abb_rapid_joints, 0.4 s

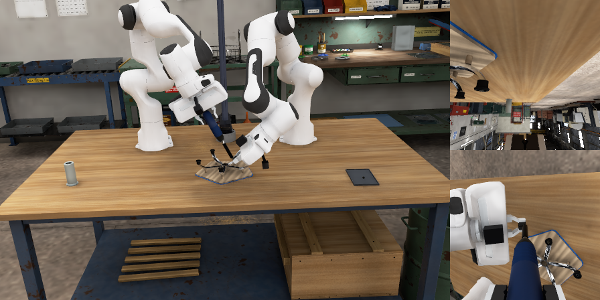R joints 5 9 21 118 29 46 6, 587 -57 1052, -1 44 -90, 0 -90 -44, 31. L joints 56 33 -36 118 93 59 46, 584 36 887, 0 -77 -64, 100 0 0, 2. Camera 2078 5 1493, -93 -1 -36, 1 100 -4
T_ROB_R: MoveAbsJ [4.8,8.6,21.0,118.2,29.2,46.1,6.1], vmax, fine, tool0;
T_ROB_R: g_MoveTo 31.0;
T_ROB_L: MoveAbsJ [56.2,32.6,-35.7,118.3,93.0,59.5,46.2], vmax, fine, tool0;
T_ROB_L: g_MoveTo 2.1;

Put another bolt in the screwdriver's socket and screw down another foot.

T_ROB_R: MoveAbsJ [4.3,7.5,20.7,117.8,29.3,47.7,6.0], vmax, fine, tool0;
T_ROB_R: g_MoveTo 0.1;
T_ROB_L: MoveAbsJ [56.2,32.5,-35.8,118.3,93.0,59.5,46.3], vmax, fine, tool0;
T_ROB_L: g_MoveTo 0.2;
